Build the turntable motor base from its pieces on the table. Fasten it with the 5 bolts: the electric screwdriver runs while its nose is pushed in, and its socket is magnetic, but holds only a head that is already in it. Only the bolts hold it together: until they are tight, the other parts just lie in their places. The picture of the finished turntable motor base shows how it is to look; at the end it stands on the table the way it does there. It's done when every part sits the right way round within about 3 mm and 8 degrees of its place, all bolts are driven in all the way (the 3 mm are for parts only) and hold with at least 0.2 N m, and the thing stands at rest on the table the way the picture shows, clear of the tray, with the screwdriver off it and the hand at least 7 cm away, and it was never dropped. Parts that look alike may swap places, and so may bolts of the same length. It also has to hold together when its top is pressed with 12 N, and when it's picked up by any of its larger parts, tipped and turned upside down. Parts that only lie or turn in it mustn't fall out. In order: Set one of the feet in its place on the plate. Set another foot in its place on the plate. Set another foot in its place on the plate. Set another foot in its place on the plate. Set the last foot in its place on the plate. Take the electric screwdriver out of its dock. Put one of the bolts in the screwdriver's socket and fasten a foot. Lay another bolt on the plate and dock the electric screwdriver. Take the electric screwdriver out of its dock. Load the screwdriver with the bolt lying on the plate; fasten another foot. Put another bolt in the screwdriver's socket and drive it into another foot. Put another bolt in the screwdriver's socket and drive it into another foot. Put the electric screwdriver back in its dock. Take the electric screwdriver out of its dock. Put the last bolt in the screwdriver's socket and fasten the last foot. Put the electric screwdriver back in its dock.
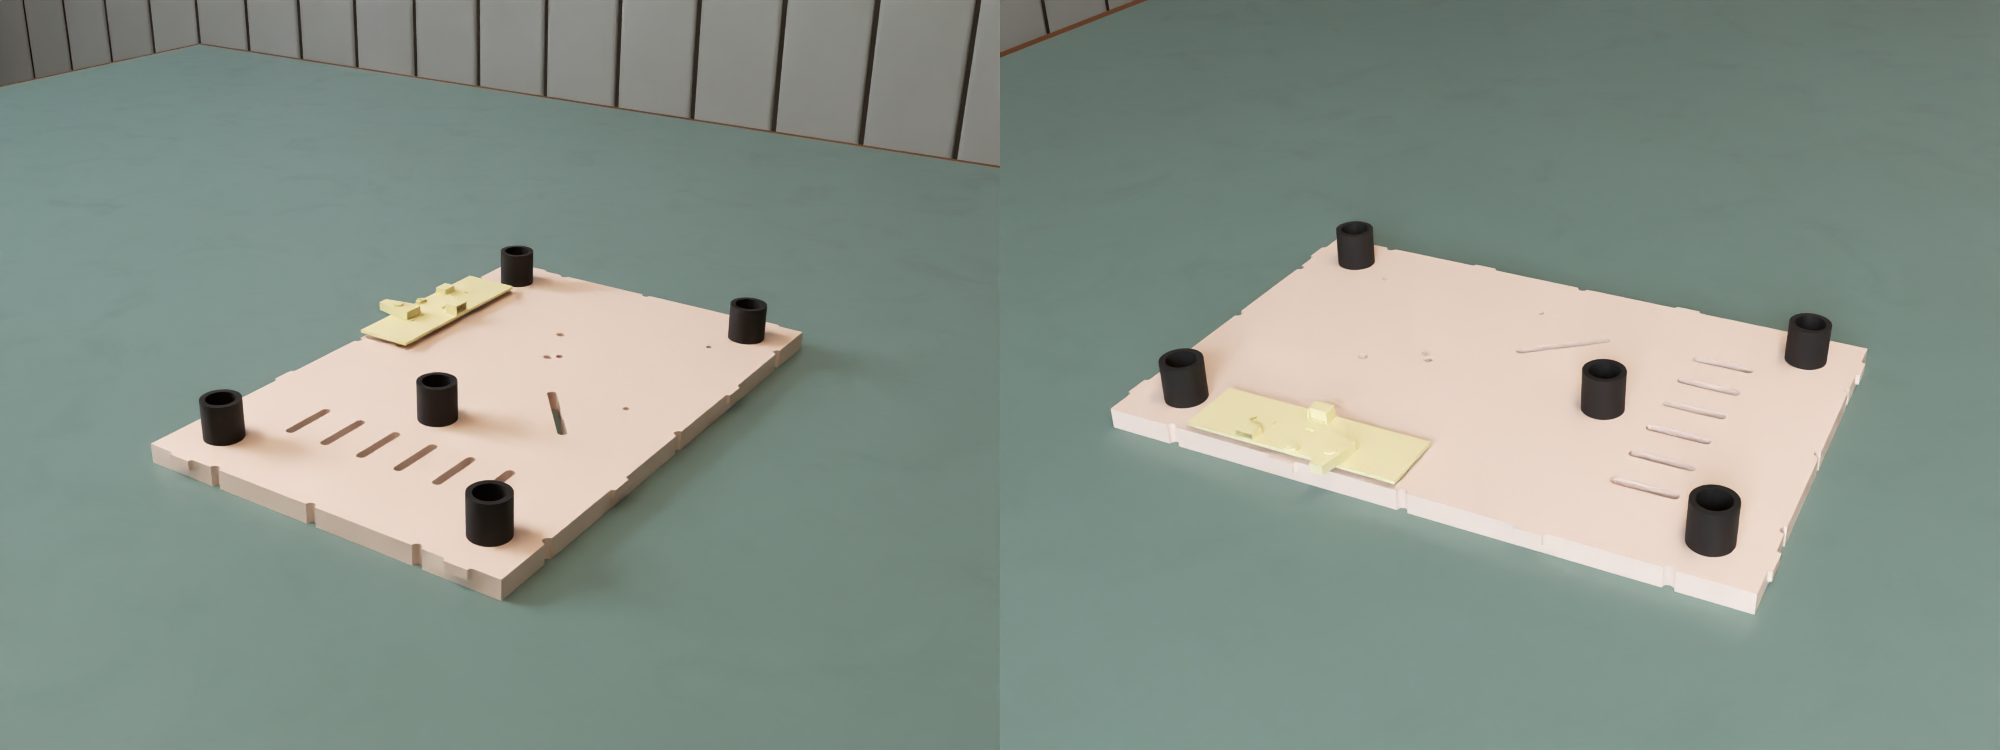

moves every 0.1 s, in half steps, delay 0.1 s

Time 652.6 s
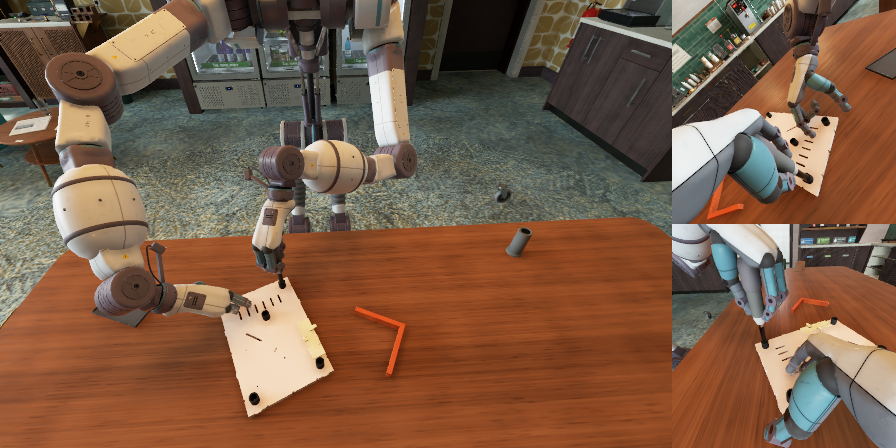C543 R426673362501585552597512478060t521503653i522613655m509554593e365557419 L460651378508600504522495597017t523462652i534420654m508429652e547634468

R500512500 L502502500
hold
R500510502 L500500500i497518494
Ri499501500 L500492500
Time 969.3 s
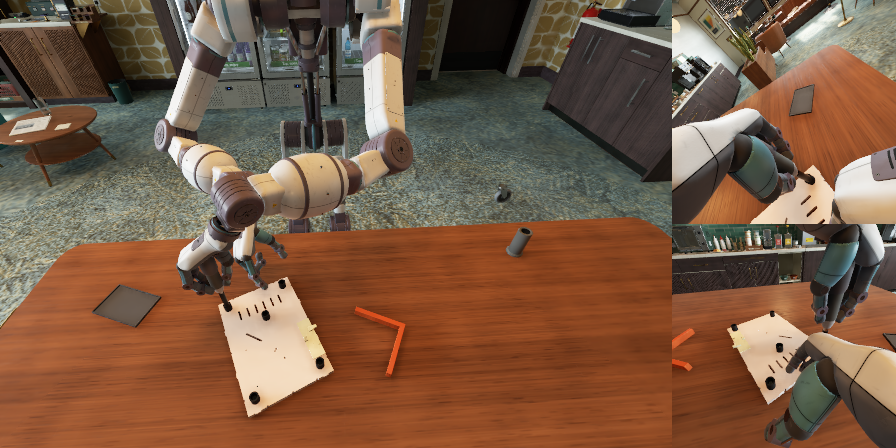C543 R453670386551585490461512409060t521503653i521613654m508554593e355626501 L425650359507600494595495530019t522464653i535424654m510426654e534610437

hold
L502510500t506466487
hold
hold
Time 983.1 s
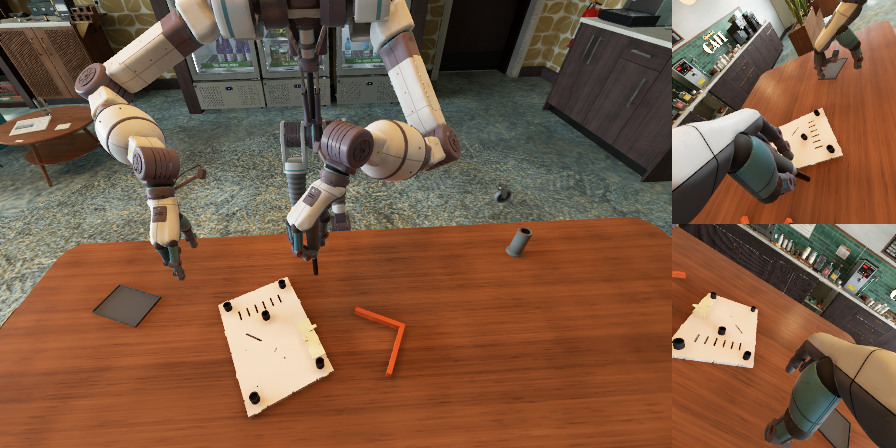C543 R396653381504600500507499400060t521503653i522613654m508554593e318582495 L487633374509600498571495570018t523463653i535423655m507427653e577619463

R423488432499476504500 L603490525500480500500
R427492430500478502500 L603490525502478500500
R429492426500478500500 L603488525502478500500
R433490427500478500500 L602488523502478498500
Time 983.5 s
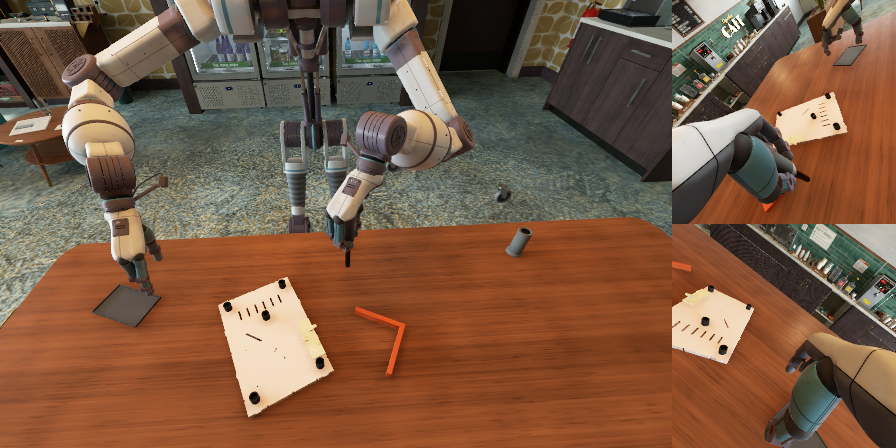C543 R380651367501600500524500403060t521503653i522613655m508554593e316575491 L509631379509600499560495580018t523463653i534423655m507427653e591618474

R440492436500480500500 L602488523500478498500
R450492447498484500500 L601490526500478500500
R464496461498488500500 L601490528502478500500
R476498473500492500500 L601490528502478500500
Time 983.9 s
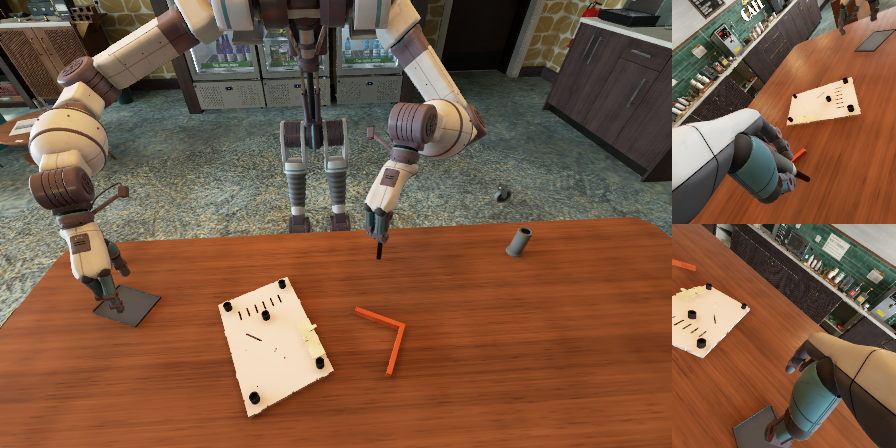C543 R369649355502600500536499407060t521503653i522613654m508554593e318574484 L529629384509600500547496588018t523463653i534423655m507427653e604614486

R486498486500496500500 L603488525502478498500
R493500493 L603490525500478498500
R498500498 L603486525500478500500e548470564
L601488528500478500500
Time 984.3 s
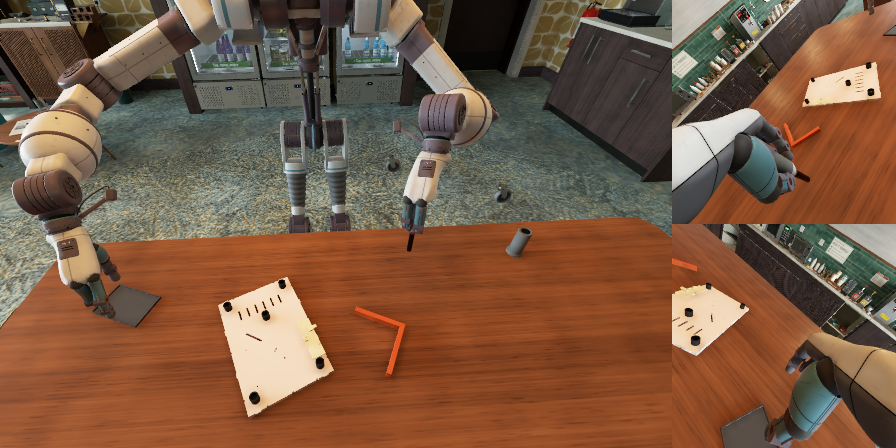C543 R366649352502600500539499408060t521503653i522613654m508554593e319575482 L550627389509600502533495594018t523463653i534423655m507427653e616608499

L601486528502478500500t502466487
L601486526502478498500
L603488525502478498500
L603490525500478498500
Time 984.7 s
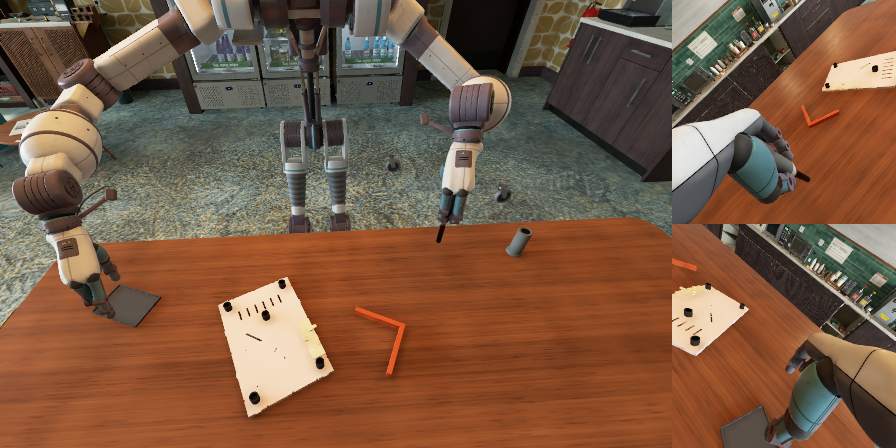C543 R366649352502600499539499408060t521503653i522613654m508554593e319575482 L573624394508600504516495599018t523463653i534423655m507427653e627599515

L603488525500478500500
L600488524500480500500e522470555
L600490524502478498500m500514493
L600492524502478498500
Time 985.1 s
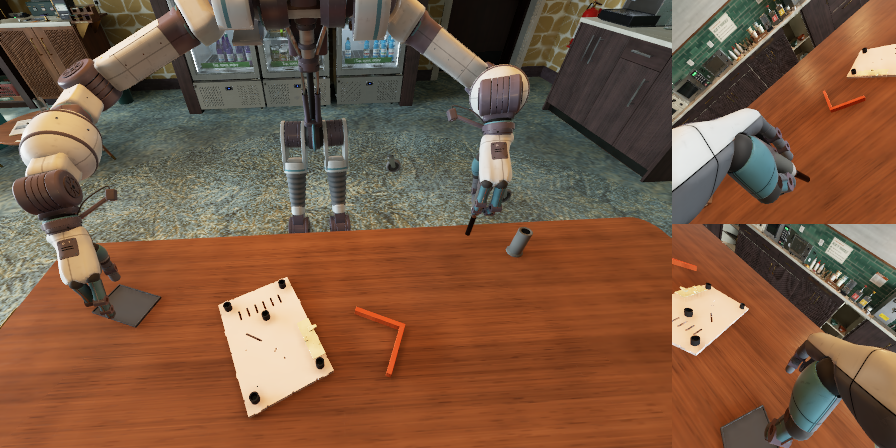C543 R366649352502600499539499408060t521503653i522613654m508554593e319575482 L592622399507600505504495600018t523463653i534423655m507427653e631593524

L603488525500478498500
L603488527500478500500i497519493
L603488527500478500500t501466487
L603486525502478498500
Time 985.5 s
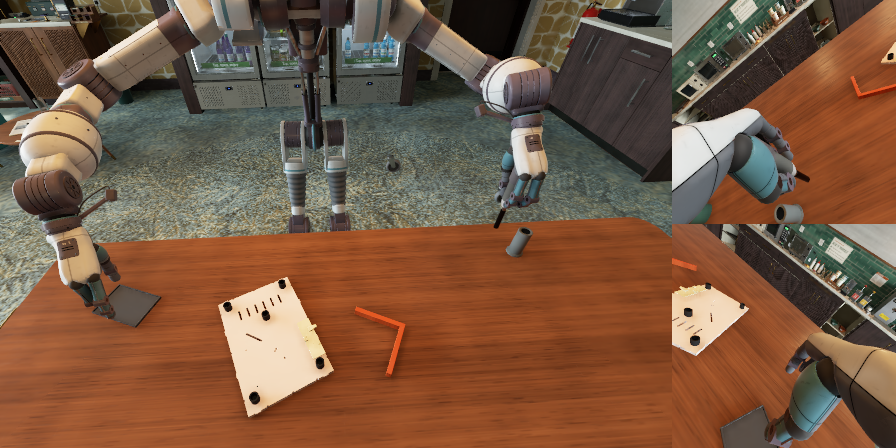C543 R366649352502600499539499408060t521503653i522613654m508554593e319575482 L612620404506600506488495599018t522463653i535423655m507427653e633590534

L601488526502478498500
L598488524502478498500
L584498522500482498500
L565508517500486498500t503466487
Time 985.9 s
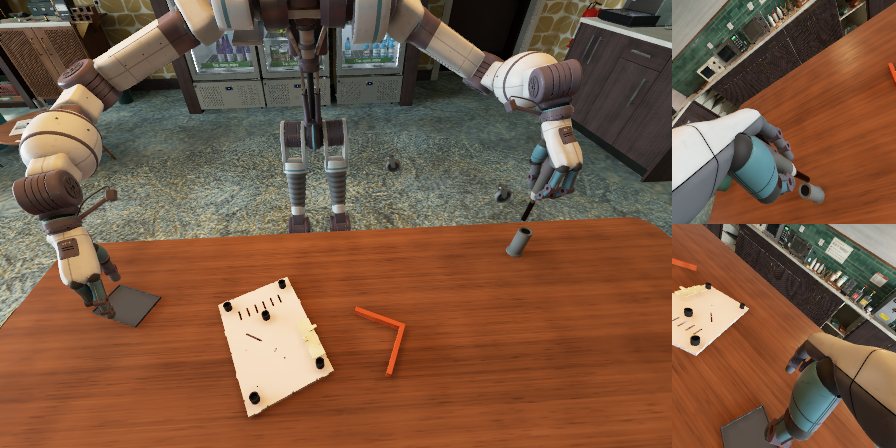C543 R366649352502600499539499408060t521503653i522613654m508554593e319575482 L633618408505600507473495596018t521463653i535424655m507426653e633589541

L538522511
L517522504502496498500
L502518500
hold
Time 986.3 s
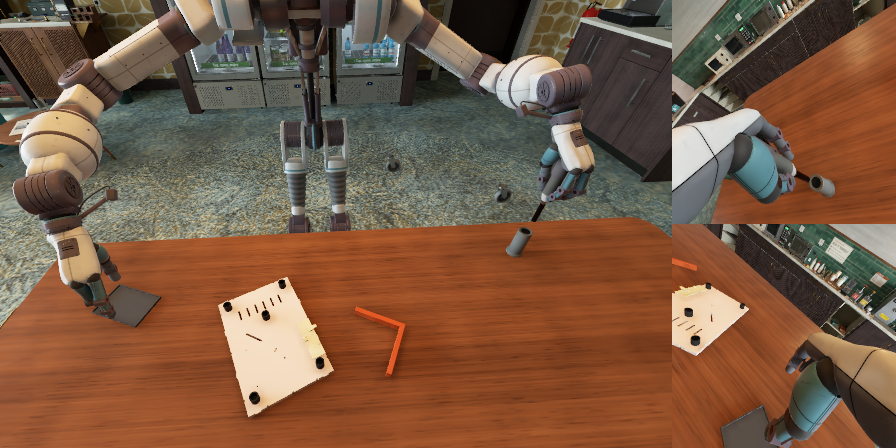C543 R366649352502600500539499408060t521503653i522613654m508554593e319575482 L640622410505600508468494595018t522463653i535424655m507426653e632591543

hold
hold
hold
hold
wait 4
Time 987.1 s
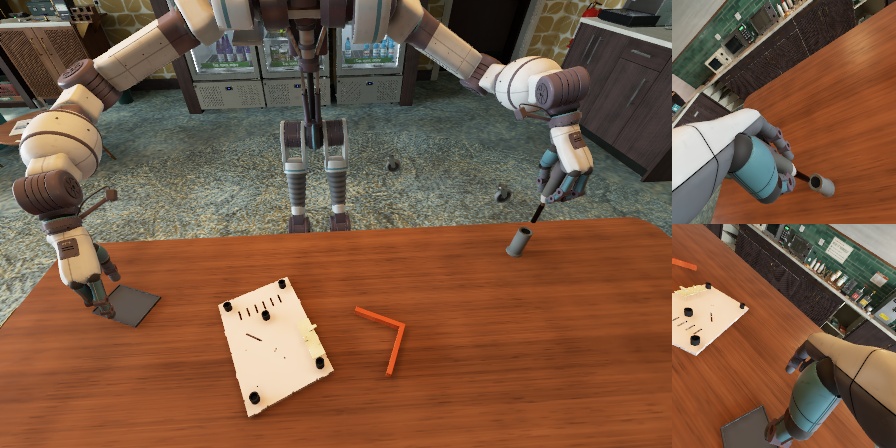C543 R366649352502600500539499408060t521503653i522613654m508554593e319575482 L640623410506600508468494595018t522463653i535424655m507426653e631591543

hold
hold
hold
hold
Lt504466487
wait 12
L498506500498500500500
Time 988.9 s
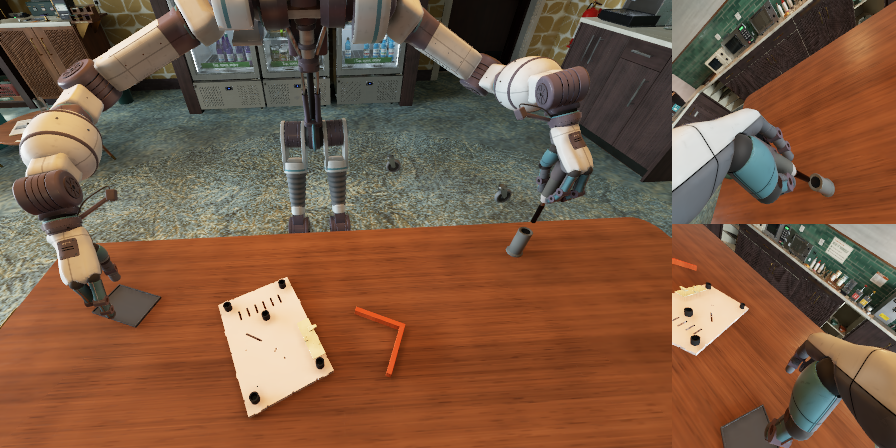C543 R366649352502600500539499408060t521503653i522613654m508554593e319575482 L640623410506600508468494595018t522463653i535424655m507427653e631591543

L498520500498500502500
L496538501
L496548501498502502500
L496554501
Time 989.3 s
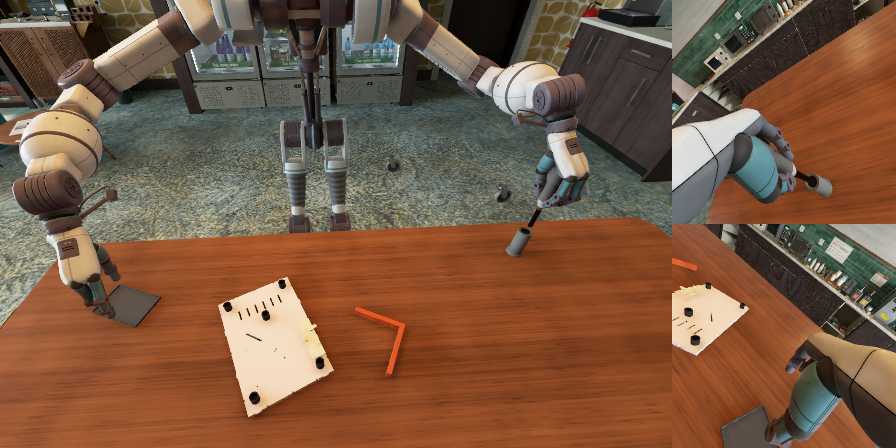C543 R366649352502600500539499408060t521503653i522613654m508554593e319575482 L639628410504600507468495595018t522463653i535424655m507427653e630593544

L498554502
L500552500
L500554500
L498552500
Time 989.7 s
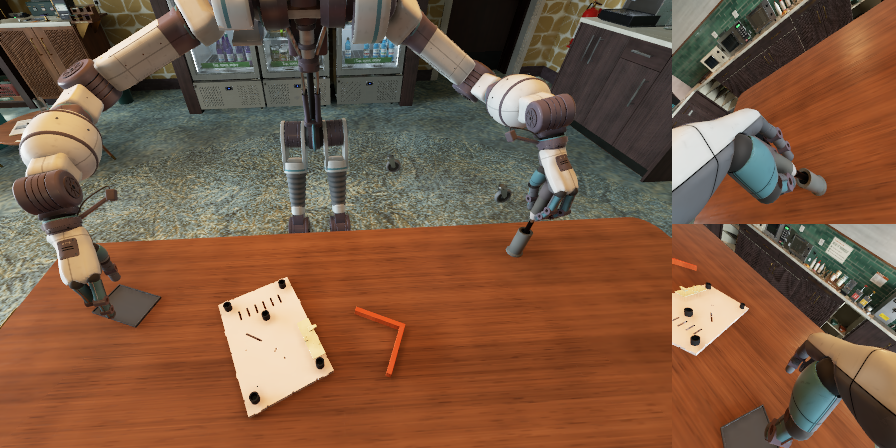C543 R366649352502600500539499408060t521503653i522613654m508554593e319575482 L639641410504600507469495595018t522463653i535424655m507427653e626598545

L498548500
L500540502
L500528500
L500516502
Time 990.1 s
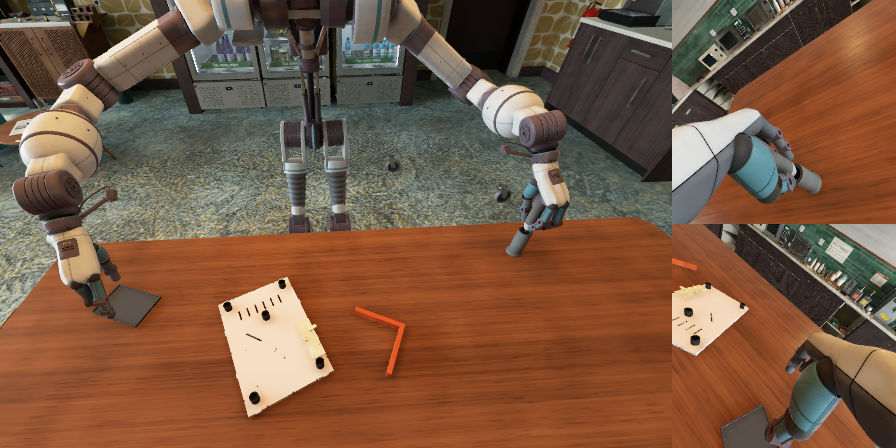C543 R366649352502600500539499408060t521503653i522613654m508554593e319575482 L639649410504600506469495595018t522463653i535424655m507427653e624601546

hold
L500498500
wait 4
L500500500i495519492
L500502500
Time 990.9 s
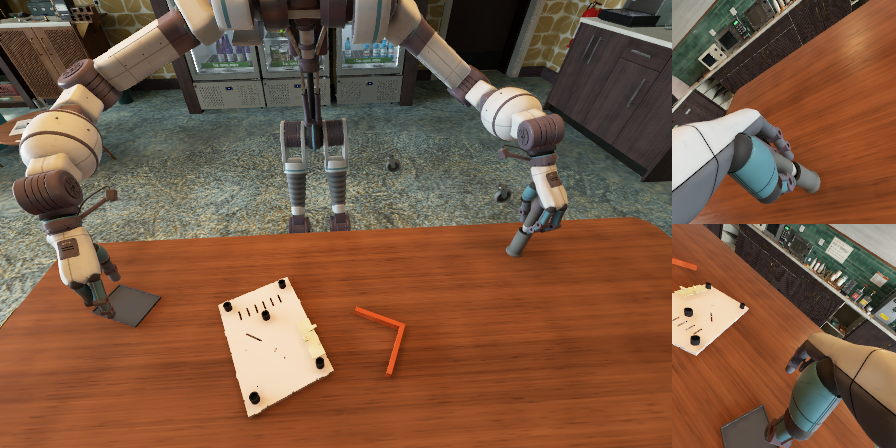C543 R366649352502600500539499408060t521503653i522613654m508554593e319575482 L639651410504600506469495595018t522463653i535424655m507427653e624602546

L500506500
L500508500
L500508500
L500506500i497520493
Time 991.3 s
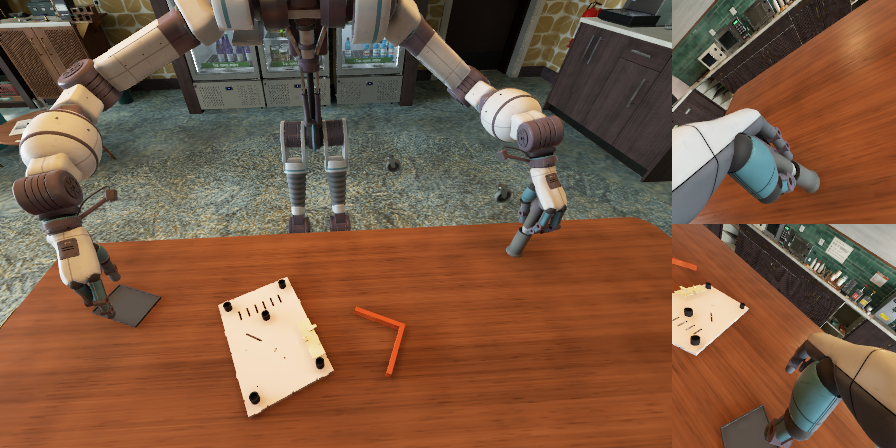C543 R366649352502600500539499408060t521503653i522613654m508554593e319575482 L639652410504600506469495595018t522463653i534423655m507427653e623602546

L500504500
hold
L500502500
hold
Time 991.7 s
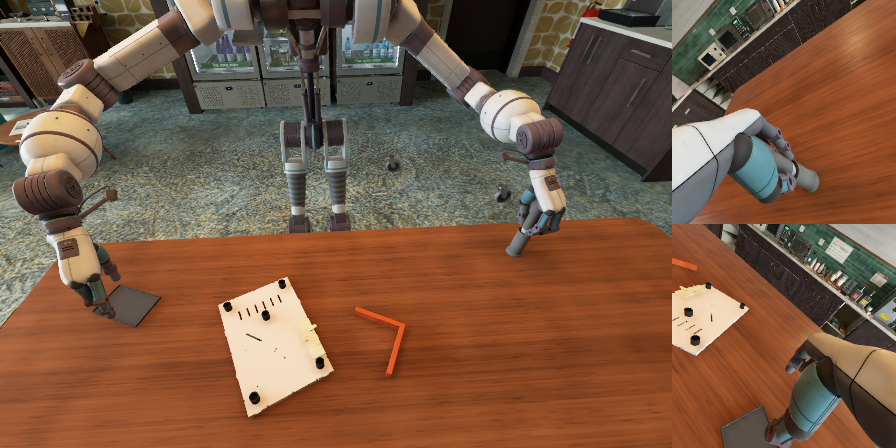C543 R366649352502600500539499408060t521503653i522613654m508554593e319575482 L639653410504600506469495595018t522463653i535424655m507427653e623603546

L500502500
L500502500
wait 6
L500504500t502474491i496515495m500510495
Lt501491498i499505499m500504499
Lt500501500i500499500m500499500
hold
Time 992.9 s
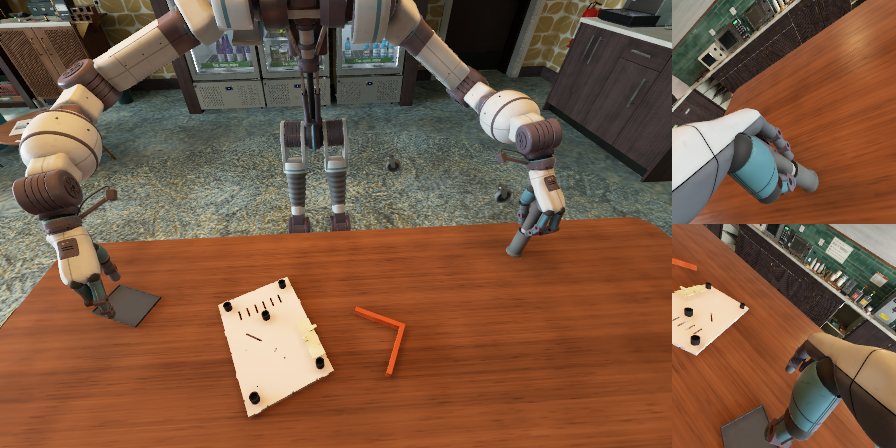C543 R366649352502600500539499408060t521503653i522613654m508554593e319575482 L639654410504600506469495595019t522464653i535423655m507426653e623603546

Li500499500m500499500
Lt500500499m500499500
Lt500502500i500497500m500497501
Lt500506500i499492499m501491501
Lt499510500i500488499m502485501
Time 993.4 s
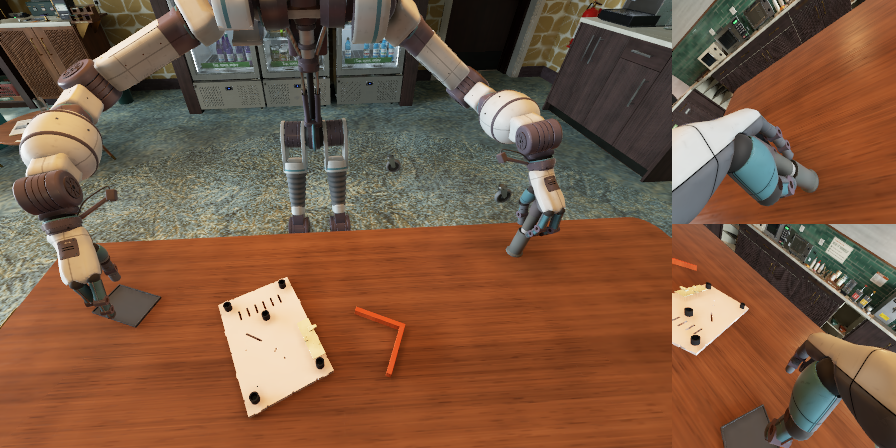C543 R366649352502600500539499408060t521503653i522613654m508554593e319575482 L639654410504600506469495595025t522467653i535420655m507424653e623603546

Lt499510501i499488500m502484501
Lt499510500i499490500m501487500
Lt500509500i499491500m501490500
Lt500506500m500494500
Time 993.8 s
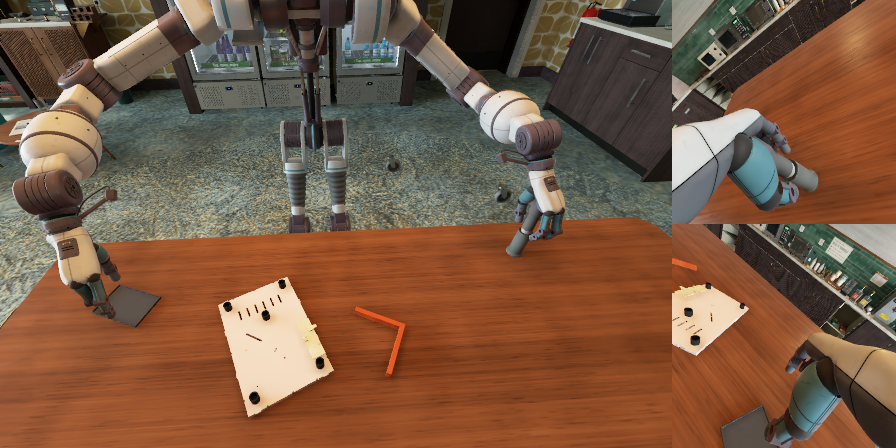C543 R366649352502600500539499408060t521503653i522613654m508554593e319575482 L639654410504600506469495595053t521479653i534406654m509405654e623603546

hold
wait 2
L500498500i500499500m500499500
L500486500t500504500i500496500m500496500
L500470500t500507500i500492500m500492500
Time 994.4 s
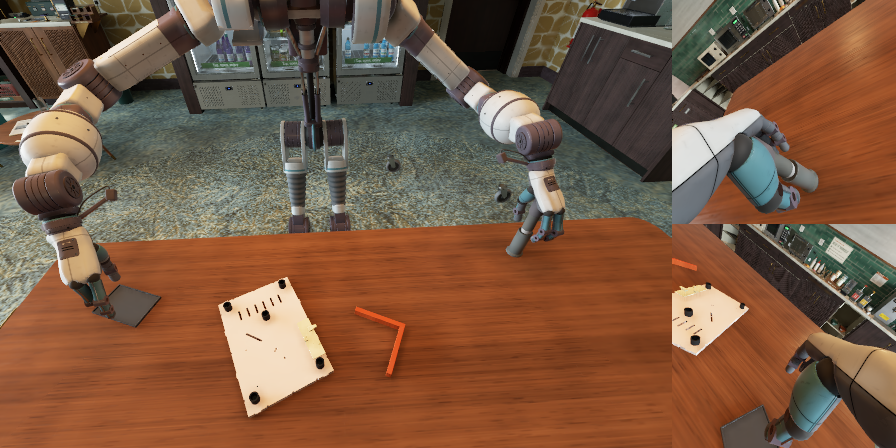C543 R366649352502600500539499408060t521503653i522613654m508554593e319575482 L639654410504600506469495595062t521484653i534401654m509401654e623603546

L500456500t500508500i500492500m500492500
L500448500
L500432500
L500416500
